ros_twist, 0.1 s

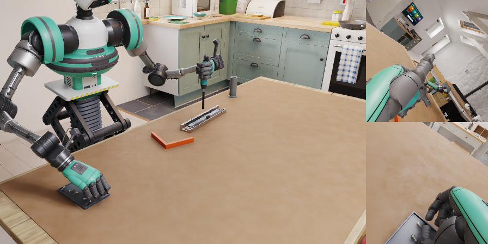R 558 -349 15, 5 24 -97, 95 29 12, 1, tips 17 35 106, 18 59 108, 6 43 74, -10 41 66, -22 39 60. L 398 285 272, -39 -92 3, -92 39 -3, 0, tips 65 -95 79, 22 -47 82, 5 -45 82, -11 -39 79, -29 -51 78. Base. Camera 1334 -843 658, -60 69 -41, 75 66 1

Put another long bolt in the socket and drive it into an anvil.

right_twist: {linear: {x: 0.004, y: 0.012, z: -0.018}, angular: {x: 0.00, y: 0.00, z: 0.00}}
right_gripper: {position: 0.001}
right_thumb: {thumb_x: 0.000, thumb_y: 0.000, thumb_z: 0.000}
right_index: {index_x: 0.000, index_y: 0.000, index_z: 0.000}
right_middle: {middle_x: 0.000, middle_y: 0.000, middle_z: 0.000}
right_ring: {ring_x: 0.000, ring_y: 0.000, ring_z: 0.000}
right_little: {little_x: 0.000, little_y: 0.000, little_z: 0.000}
left_twist: {linear: {x: 0.000, y: 0.000, z: 0.000}, angular: {x: 0.00, y: 0.00, z: 0.00}}
left_gripper: {position: 0.000}
left_thumb: {thumb_x: 0.000, thumb_y: 0.000, thumb_z: 0.000}
left_index: {index_x: 0.000, index_y: 0.000, index_z: 0.000}
left_middle: {middle_x: 0.000, middle_y: 0.000, middle_z: 0.000}
left_ring: {ring_x: 0.000, ring_y: 0.000, ring_z: 0.000}
left_little: {little_x: 0.000, little_y: 0.000, little_z: 0.000}
cmd_vel: {linear: {x: 0.000, y: 0.000}, angular: {z: 0.00}}
